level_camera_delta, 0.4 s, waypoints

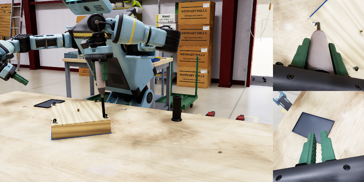R -577 269 1394, 73 63 26, 23 13 -97, 11. L -142 189 1066, 6 100 -6, -78 8 62, 33. Base. Camera 1168, 0 22 97, 100 1 0

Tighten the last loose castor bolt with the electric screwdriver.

R500500500 L500505500500500500467 B500500500
